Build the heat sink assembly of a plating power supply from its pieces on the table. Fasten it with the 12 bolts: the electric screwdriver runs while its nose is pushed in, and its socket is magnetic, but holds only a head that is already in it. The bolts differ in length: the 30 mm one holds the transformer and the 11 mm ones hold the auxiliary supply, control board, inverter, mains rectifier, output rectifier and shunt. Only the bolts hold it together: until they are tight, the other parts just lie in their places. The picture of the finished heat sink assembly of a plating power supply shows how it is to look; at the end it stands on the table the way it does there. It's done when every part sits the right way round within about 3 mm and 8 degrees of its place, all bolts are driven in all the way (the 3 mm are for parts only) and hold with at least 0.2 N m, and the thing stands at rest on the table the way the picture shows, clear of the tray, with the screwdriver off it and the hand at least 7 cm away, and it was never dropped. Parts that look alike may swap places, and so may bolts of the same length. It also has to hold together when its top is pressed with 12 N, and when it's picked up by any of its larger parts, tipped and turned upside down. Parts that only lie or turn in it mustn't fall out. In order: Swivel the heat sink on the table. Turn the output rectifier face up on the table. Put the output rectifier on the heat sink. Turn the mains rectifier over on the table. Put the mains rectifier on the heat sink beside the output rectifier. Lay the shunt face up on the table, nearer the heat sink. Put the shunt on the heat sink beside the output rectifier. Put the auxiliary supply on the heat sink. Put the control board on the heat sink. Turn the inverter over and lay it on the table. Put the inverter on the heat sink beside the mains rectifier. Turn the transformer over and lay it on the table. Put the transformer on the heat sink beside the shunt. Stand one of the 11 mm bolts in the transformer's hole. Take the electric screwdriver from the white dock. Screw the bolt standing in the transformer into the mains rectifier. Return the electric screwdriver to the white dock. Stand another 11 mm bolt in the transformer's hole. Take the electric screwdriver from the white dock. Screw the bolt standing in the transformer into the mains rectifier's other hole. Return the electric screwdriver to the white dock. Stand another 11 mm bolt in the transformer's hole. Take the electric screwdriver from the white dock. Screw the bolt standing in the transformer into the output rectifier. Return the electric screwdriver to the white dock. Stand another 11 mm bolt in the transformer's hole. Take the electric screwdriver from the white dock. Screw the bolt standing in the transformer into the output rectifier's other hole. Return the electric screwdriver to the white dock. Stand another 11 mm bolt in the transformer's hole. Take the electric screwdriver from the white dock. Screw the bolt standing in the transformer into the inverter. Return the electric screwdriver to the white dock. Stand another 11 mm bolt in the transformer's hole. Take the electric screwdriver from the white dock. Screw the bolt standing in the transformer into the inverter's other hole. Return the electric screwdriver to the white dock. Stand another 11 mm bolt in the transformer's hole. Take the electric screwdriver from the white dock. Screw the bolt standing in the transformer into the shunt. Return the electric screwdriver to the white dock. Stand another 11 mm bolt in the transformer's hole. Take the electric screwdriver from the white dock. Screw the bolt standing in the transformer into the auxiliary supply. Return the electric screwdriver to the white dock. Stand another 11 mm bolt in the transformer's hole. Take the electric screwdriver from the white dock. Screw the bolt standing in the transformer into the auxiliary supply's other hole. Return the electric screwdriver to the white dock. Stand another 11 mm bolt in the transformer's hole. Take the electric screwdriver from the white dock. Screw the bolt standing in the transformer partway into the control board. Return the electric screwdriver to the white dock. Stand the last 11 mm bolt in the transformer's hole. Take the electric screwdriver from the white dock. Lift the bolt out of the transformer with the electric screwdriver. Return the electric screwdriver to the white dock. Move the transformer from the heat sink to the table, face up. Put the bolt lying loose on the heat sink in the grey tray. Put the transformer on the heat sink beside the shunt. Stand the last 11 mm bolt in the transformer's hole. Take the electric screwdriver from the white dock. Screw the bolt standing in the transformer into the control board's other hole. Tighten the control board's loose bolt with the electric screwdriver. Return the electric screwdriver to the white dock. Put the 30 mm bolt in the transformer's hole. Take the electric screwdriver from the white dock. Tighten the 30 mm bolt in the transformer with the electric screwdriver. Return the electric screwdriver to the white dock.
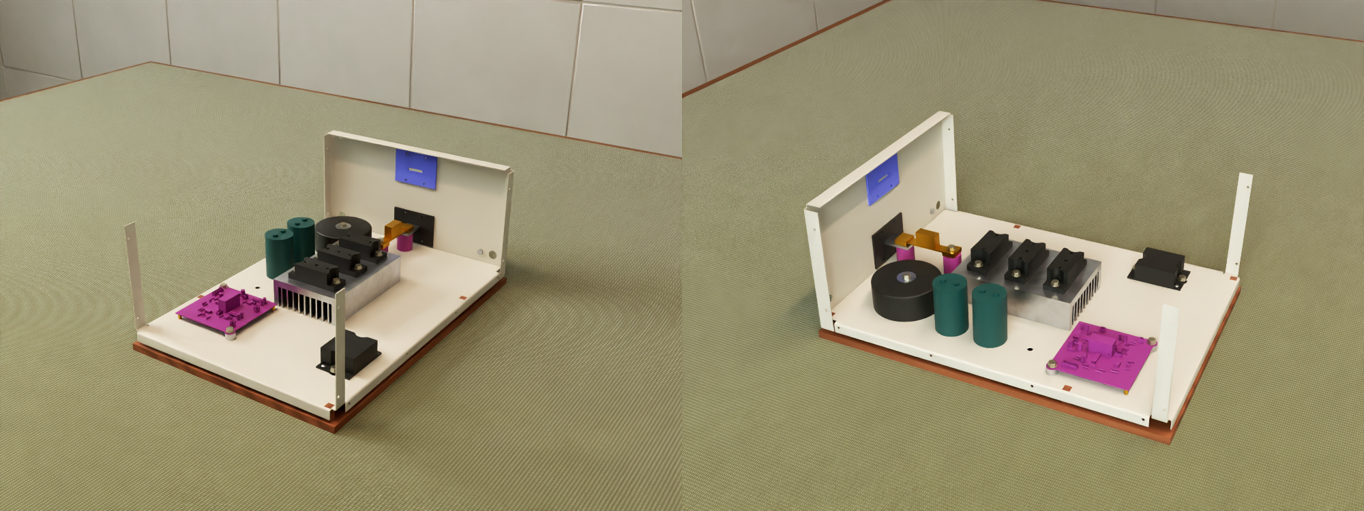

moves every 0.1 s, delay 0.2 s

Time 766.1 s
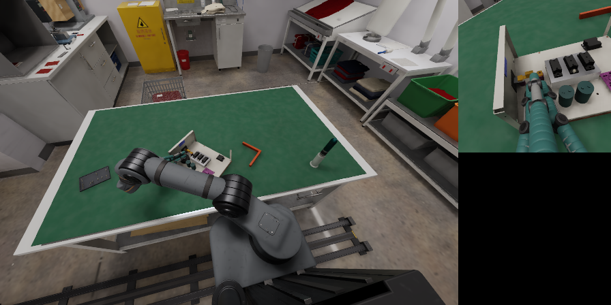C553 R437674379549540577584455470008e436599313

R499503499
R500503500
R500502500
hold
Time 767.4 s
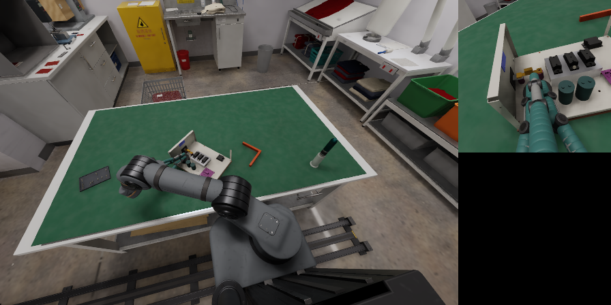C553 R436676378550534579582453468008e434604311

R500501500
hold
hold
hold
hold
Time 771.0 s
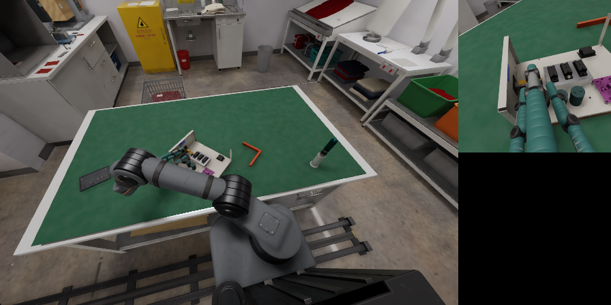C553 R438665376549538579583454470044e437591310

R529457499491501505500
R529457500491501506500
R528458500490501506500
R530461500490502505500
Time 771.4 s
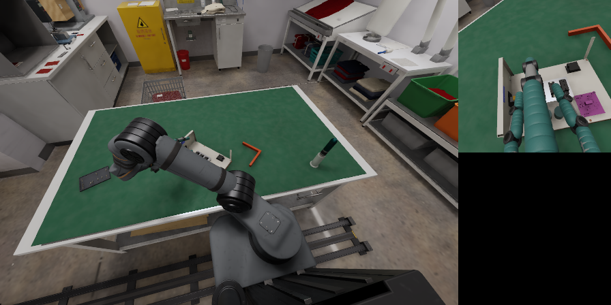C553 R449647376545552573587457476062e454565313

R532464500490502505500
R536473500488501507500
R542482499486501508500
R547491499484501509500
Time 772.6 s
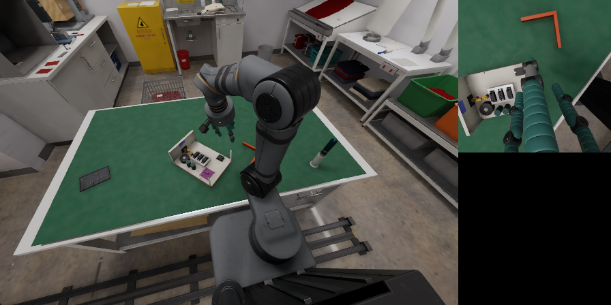C553 R504626374514597522599487495062e528539313

R551500499494500503500
R551500499495500502500
R552500500496500502500
R553500500496500502500
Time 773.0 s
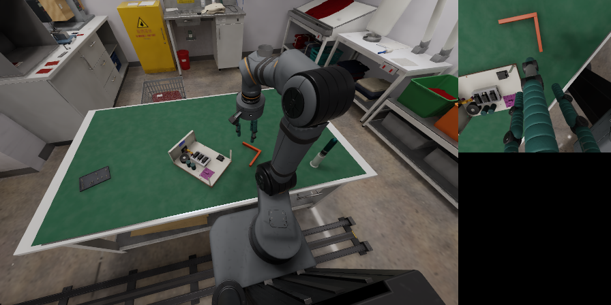C553 R523626374505599510600495496062e541539313

R553500501497500501500
R552501501497500501500
R551500501497500501500
R552500500
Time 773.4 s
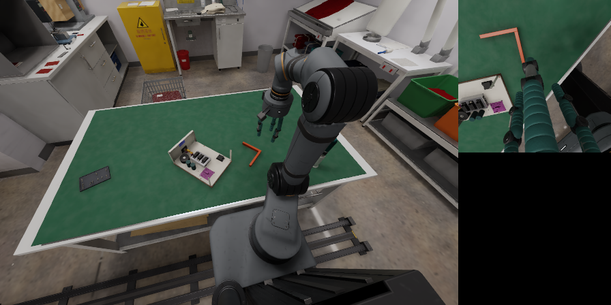C553 R549626374501600503600500496062e550539314

R553500500
R552501500
R551501501
R551501501
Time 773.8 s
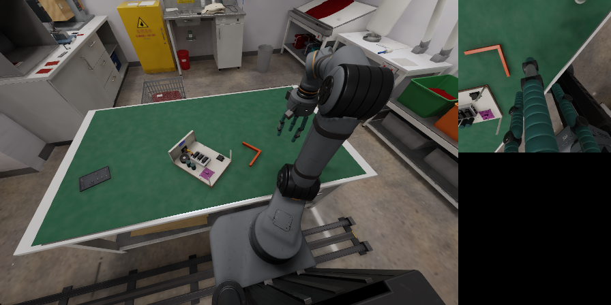C553 R572626374499600500600501496062e560540318

R551500501
R552500500
R552500500
R552500500
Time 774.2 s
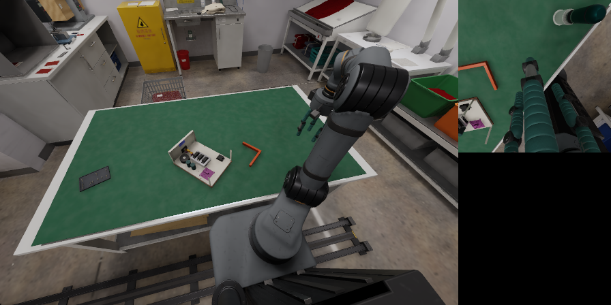C553 R594626375499600500600501496062e570542322

R551500501
R545504500
R536509500
R523511501
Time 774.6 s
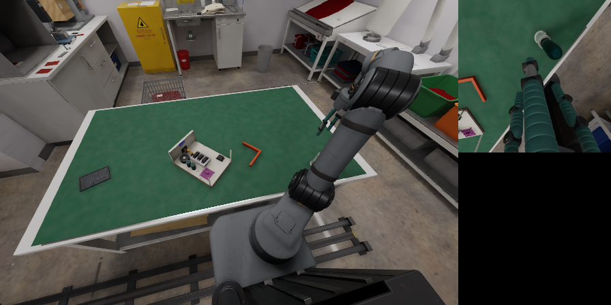C553 R614626375499600500600501496062e584547327

R511510501
R504506500
R500502500
hold
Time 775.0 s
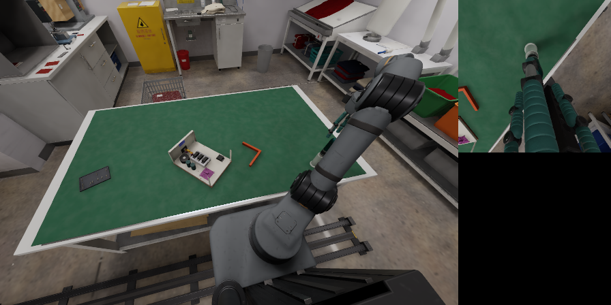C553 R628630375499600500600501496062e591551330

hold
hold
R500500500
R500500500500500500494
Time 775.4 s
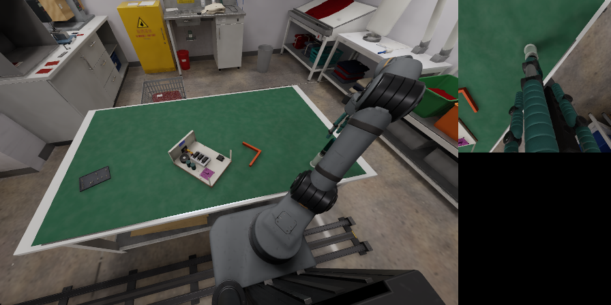C553 R628631375499600501600501496062e591550330

R500503500
R500506500
R501513499
R501521499
R501529499
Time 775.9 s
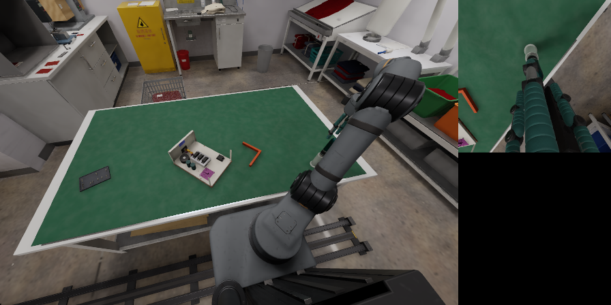C553 R628632375499600501600501496056e591551330

R500534500
R500535500
R500533500500500500500
R499528500
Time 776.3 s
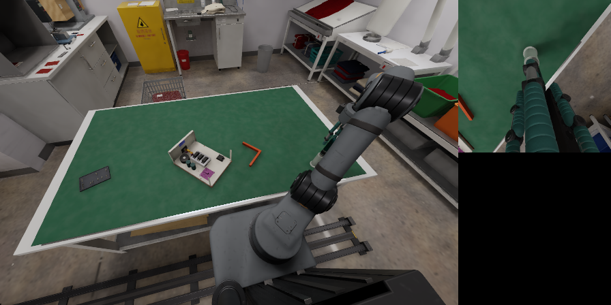C553 R628644375499600500600501496056e593552332

R499521500
R500514500
R501507500500500500460
R500504500500500500460
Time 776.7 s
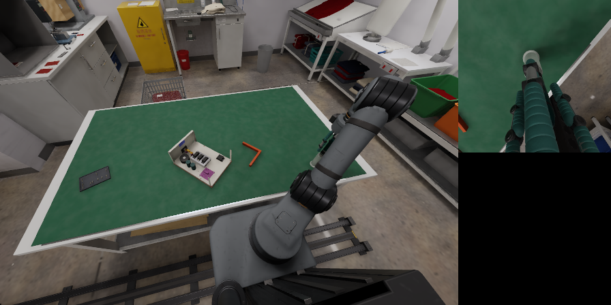C553 R628657375499600500600501496056e595555335

R500502500501500500460
R499501500500500500460
R500500500500500500460
hold
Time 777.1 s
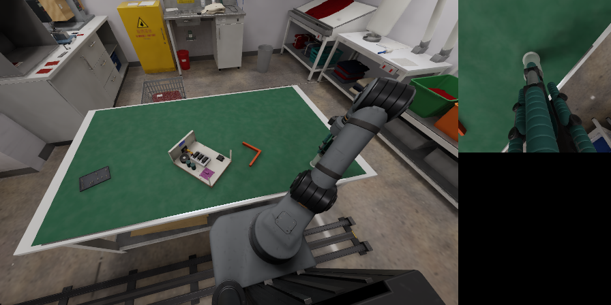C553 R628659375499600500600501496041e596556335

hold
hold
hold
hold
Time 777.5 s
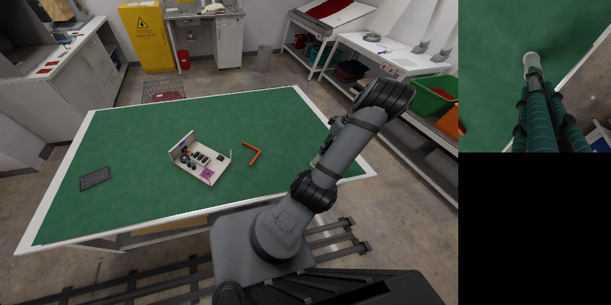C553 R628659375499600500600501496030e596556335

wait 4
R501499500
R500497500
R500491500
R500485500
R500477500
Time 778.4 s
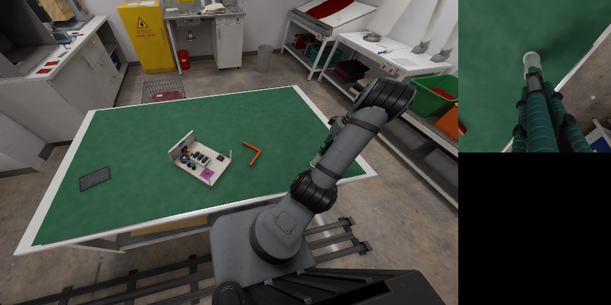C553 R628659375499600500600501496030e596556335

R500471500
R500467500
R499466500
R499468500
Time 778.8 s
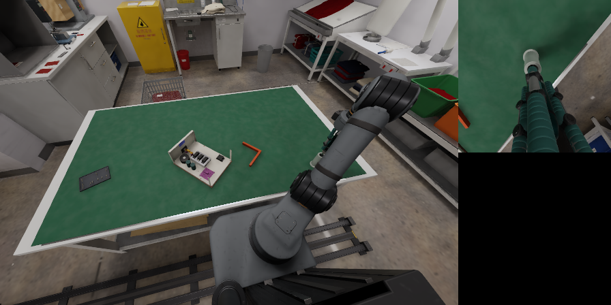C553 R628649375499600501600501496030e594553332

R500472500
R500479500
R500487500
R500493500
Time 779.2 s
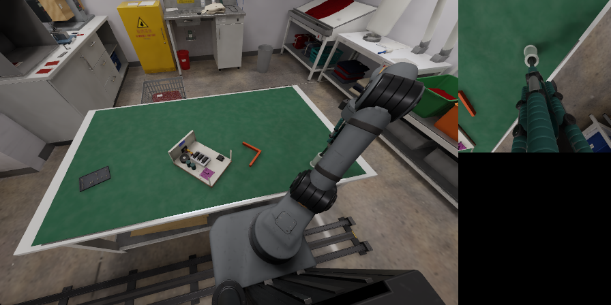C553 R628636375499600501600501496030e591551330

hold
hold
hold
hold
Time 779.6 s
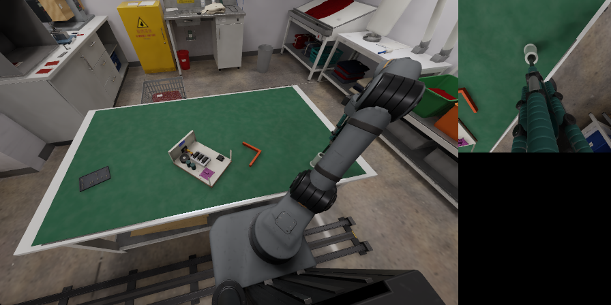C553 R628632375499600500600501496030e591551330

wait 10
R499499500
R494497500
R486493500
R475488501
R464484501e480489491
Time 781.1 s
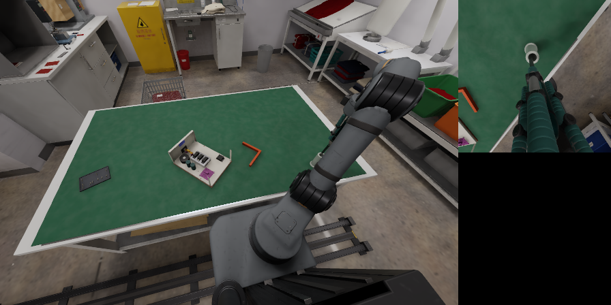C553 R626632375499600501600501496030e590550329

R457482501
R454483501
R450488501
R448493501
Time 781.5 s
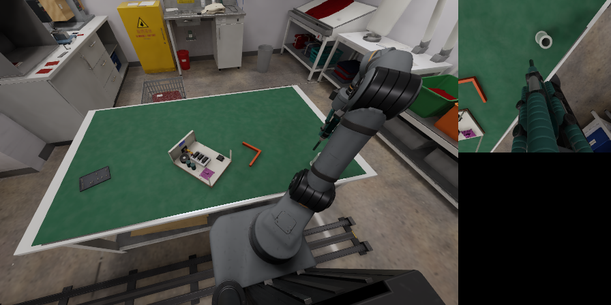C553 R610625375500600501600500496030e581545326

R448496501
R448498502
R448499502499500500500
R448499502
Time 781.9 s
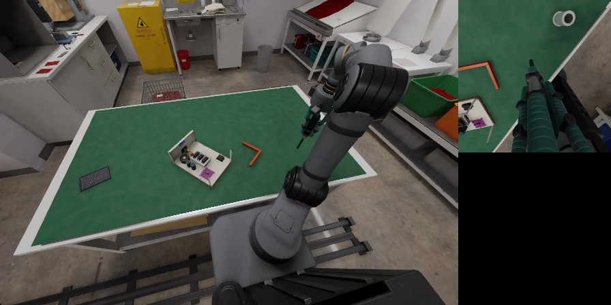C553 R588622376500600501600500496030e568541321

R448499502
R448499502
R449499501
R449499501
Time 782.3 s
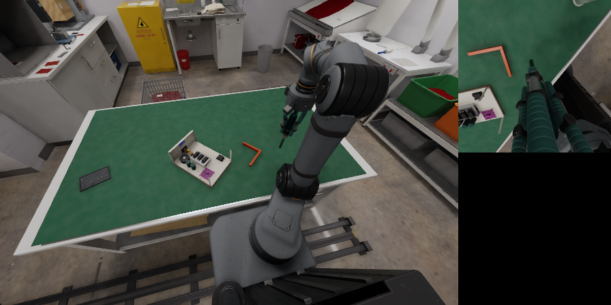C553 R565622376500600500600500496030e558540319

R448499501
R448500502
R448500502
R448499501
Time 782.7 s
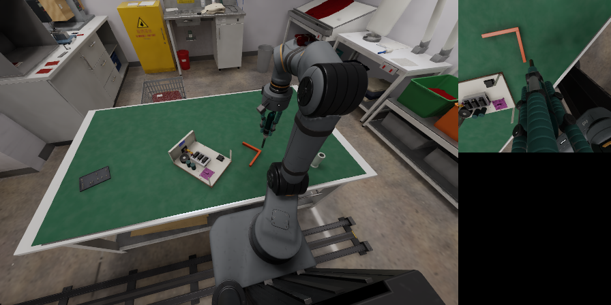C553 R542622377500600499600500496030e548539319

R448498500
R448499500500499500500
R448499501
R448499501
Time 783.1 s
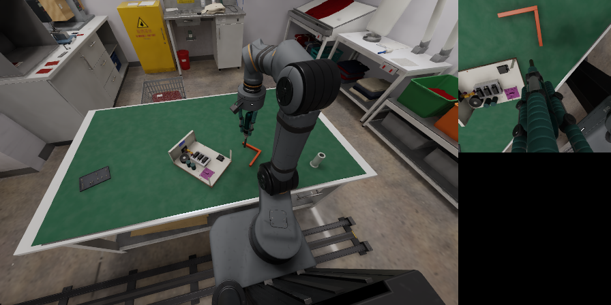C553 R519622377501600499600499496030e538540322

R449499500
R449499500
R449499501
R449499502
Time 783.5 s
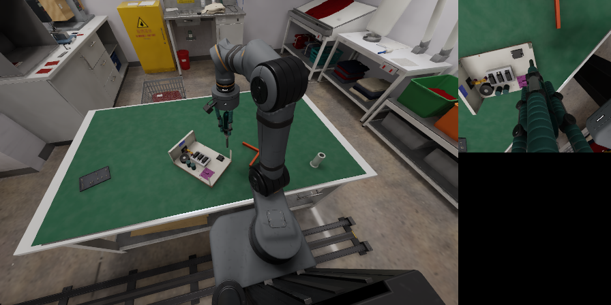C553 R497622377501600499600499497030e526541327

R449499502
R450500501
R451504501500500500500
R452509502
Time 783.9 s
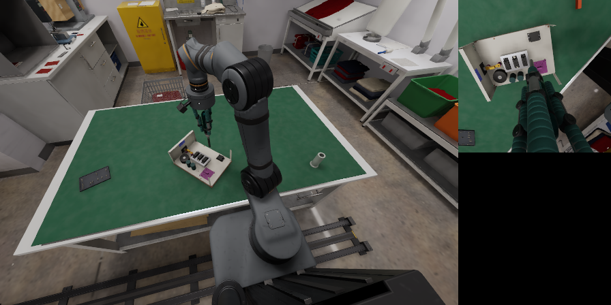C553 R474622378501600498600498497030e512544332

R455518503
R459526502
R462530502
R464531502
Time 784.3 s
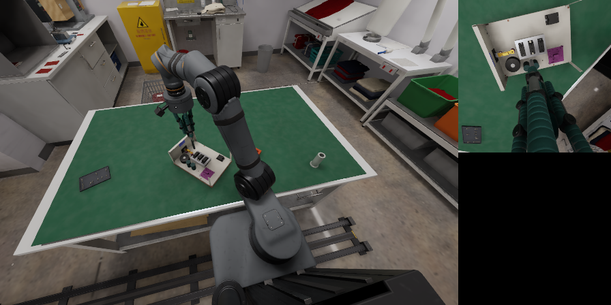C553 R454628378503600498600497497030e495551338

R469529502
R476525502
R487516501
R495508500
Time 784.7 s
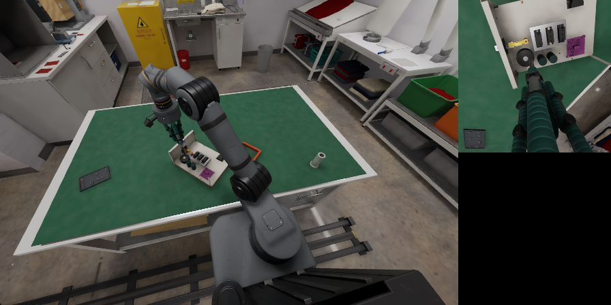C553 R439642379503600498600497497030e482559341

R499502500
hold
hold
R501499500
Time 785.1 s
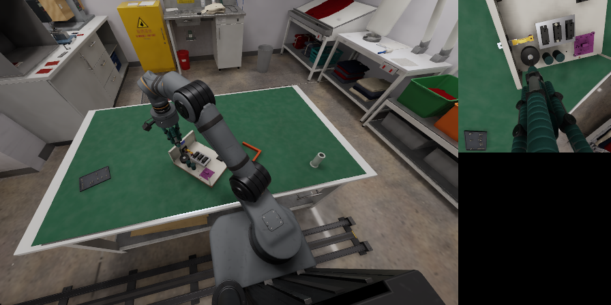C553 R436646379502600499600498497030e479562342

hold
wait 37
R500500500
R501501500
R501502501
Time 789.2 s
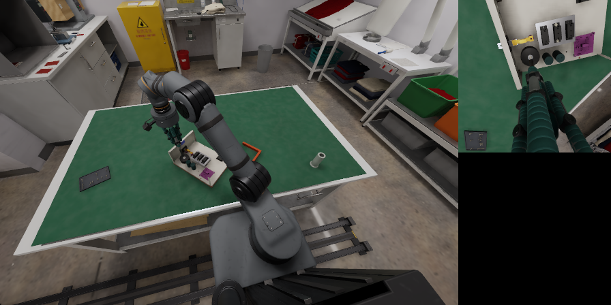C553 R436646379502600498600498497030e479562342

R501503501
R501504501
R502504501
R502502501
